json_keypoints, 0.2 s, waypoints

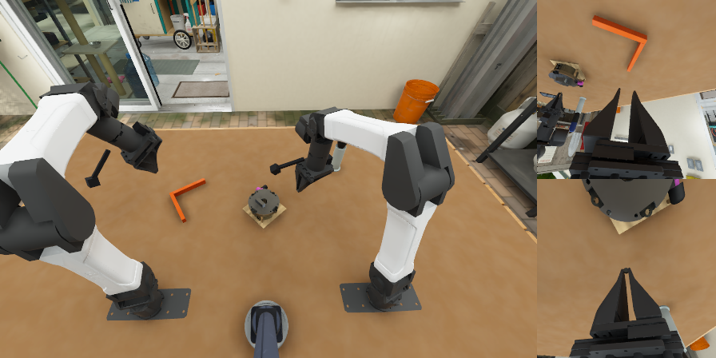R 363 -115 846, 1 2 -100, 90 43 2, 8. L 372 322 944, 32 -38 -87, 78 63 0, 21. Camera -82 -2 1403, 66 -2 -75, -3 -100 0
{"right": {"points": [362.1, -118.0, 965.7, 350.6, -121.1, 845.5, 375.8, -109.0, 846.0]}, "left": {"points": [333.8, 368.3, 1047.6, 387.6, 335.1, 943.6, 356.1, 309.4, 943.4]}}

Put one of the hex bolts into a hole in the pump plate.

{"right": {"points": [364.6, -83.3, 968.8, 350.9, -80.9, 849.0, 372.6, -69.8, 849.2]}, "left": {"points": [334.0, 368.3, 1047.5, 387.8, 335.2, 943.5, 356.4, 309.5, 943.3]}}
